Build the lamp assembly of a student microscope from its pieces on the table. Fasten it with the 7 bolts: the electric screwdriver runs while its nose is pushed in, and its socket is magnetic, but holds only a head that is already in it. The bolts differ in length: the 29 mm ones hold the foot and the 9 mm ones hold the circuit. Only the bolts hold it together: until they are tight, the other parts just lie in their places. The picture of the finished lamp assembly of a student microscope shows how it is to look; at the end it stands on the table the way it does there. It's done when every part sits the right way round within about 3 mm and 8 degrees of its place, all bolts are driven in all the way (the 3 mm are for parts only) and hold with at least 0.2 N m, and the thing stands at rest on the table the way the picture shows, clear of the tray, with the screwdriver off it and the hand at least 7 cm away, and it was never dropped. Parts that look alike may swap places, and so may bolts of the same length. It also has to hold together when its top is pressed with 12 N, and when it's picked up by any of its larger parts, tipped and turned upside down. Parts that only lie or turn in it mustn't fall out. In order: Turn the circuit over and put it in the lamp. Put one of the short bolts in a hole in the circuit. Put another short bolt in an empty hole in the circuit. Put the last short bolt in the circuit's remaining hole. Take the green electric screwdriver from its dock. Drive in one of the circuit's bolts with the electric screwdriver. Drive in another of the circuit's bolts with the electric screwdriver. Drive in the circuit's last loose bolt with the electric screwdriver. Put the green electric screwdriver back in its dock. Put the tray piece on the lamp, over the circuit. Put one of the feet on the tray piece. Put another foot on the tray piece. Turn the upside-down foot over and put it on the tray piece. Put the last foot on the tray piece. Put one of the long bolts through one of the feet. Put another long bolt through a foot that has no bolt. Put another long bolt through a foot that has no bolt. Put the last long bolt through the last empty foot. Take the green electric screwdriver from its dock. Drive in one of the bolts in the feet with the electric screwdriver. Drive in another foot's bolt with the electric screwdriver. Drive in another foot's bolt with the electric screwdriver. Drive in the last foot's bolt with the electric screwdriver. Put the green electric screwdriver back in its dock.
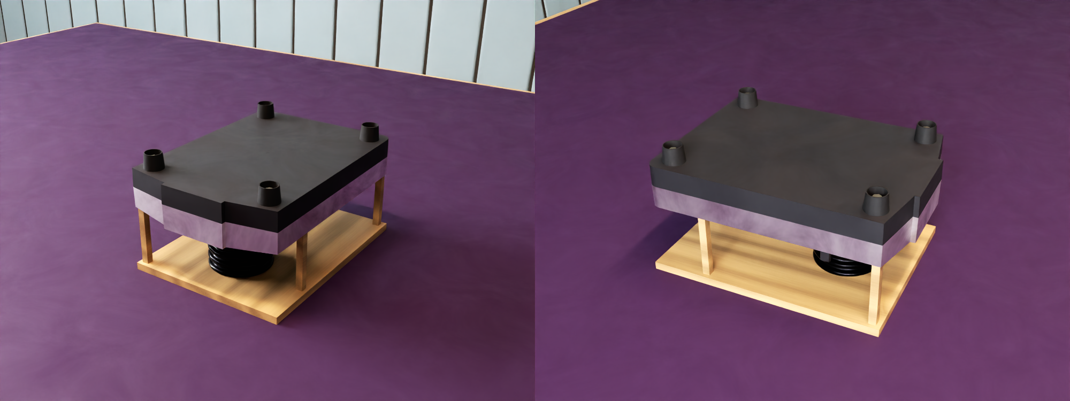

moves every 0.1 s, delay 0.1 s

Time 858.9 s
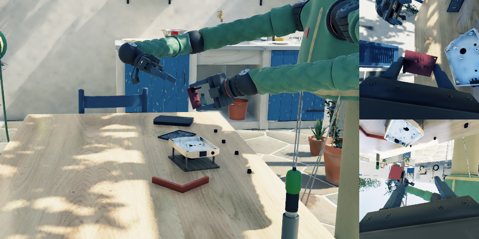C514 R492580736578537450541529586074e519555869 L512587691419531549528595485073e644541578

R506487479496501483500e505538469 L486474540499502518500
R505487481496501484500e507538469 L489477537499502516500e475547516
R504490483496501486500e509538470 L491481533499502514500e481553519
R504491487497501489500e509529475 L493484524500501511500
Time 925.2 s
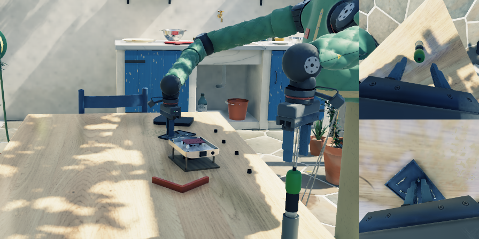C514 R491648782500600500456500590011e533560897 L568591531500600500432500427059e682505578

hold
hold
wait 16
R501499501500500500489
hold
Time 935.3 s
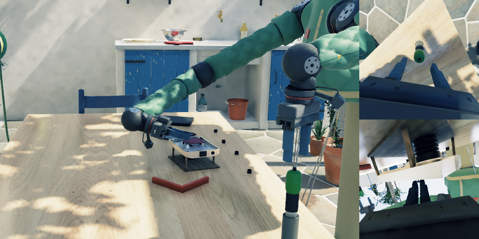C514 R510626696595524479522500598006e526585812 L568591531500600500432500427059e683504578

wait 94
R501499501500500499500
R501501501e502497486
R500503502500500499500
R500503502501501499500
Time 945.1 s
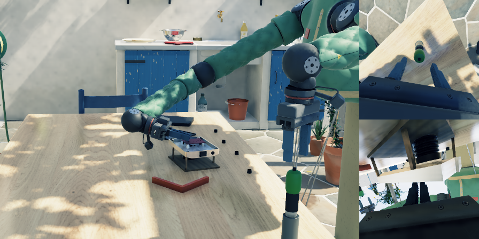C514 R510627696595522479521500598006e526585812 L568591531500600500432500427059e683504578

R501504502
R501502502
R501501501
hold
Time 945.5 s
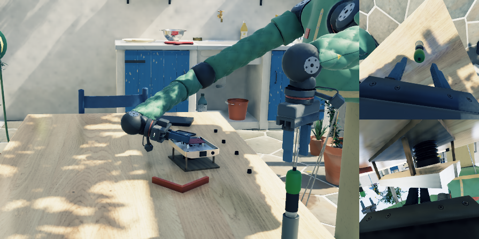C514 R510629697595522478522499597006e527586811 L568591531500600500432500427059e683504578

R501499501
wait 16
R501499501500500500515
R501499501500500500507
hold
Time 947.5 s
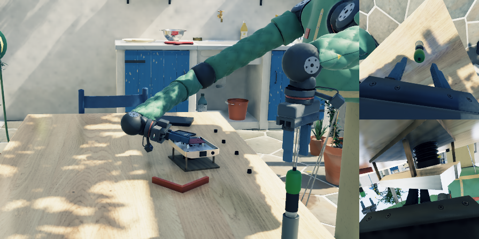C514 R510629697595522478522499597012e527586811 L568591531500600500432500427059e683504578

hold
R501497501
hold
R499495502
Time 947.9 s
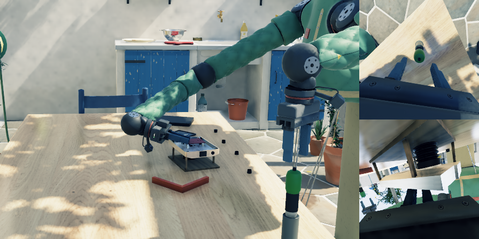C514 R510629696595522478522499597013e527586811 L568591531500600500432500427059e683504578

R497491502
R496488502
R496487502
R496487502
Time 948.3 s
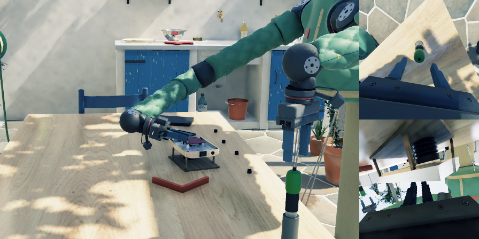C514 R508626697595522479522499597013e526585811 L568591531500600500432500427059e683504578

R497489502
R498493502
hold
hold
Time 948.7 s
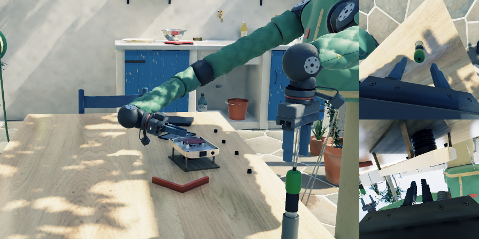C514 R506623697595522478522499597013e525583812 L568591531500600500432500427059e683504578

hold
hold
hold
hold
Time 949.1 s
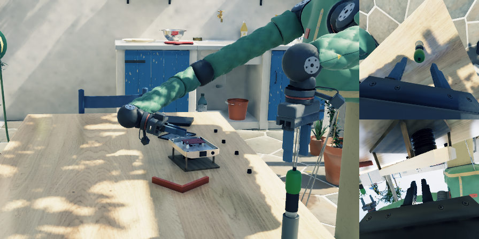C514 R506623697595522478522499597013e525583811 L568591531500600500432500427059e683504578

hold
R501498501
hold
hold
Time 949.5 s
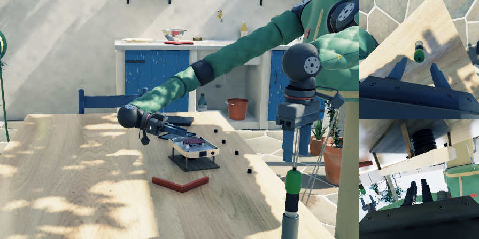C514 R506623697595522478522499597013e525583811 L568591531500600500432500427059e683504578

hold
hold
hold
hold
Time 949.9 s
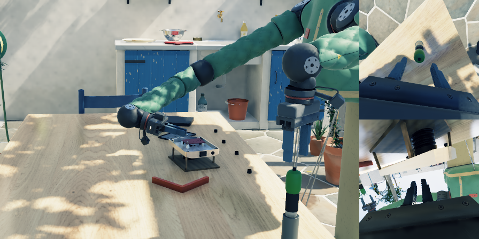C514 R506622697595522478522499597013e525583811 L568591531500600500432500427059e683504578

hold
hold
hold
hold
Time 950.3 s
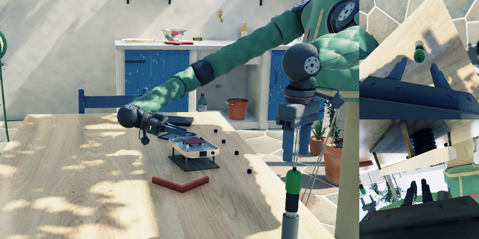C514 R506622697595522478522499597013e525583811 L568591531500600500432500427059e683504578

hold
hold
hold
hold
